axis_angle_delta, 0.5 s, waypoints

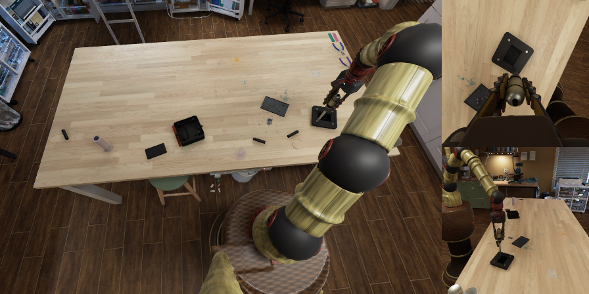R 581 -409 185, -1 0 -100, -95 -30 1, 32. Base. Camera 40 180 975, 41 -4 -91, -9 -100 0

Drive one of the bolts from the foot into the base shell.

position: 0.0 0.2 -0.3; gripper: 0.0
base: 0.0 0.0 0.0
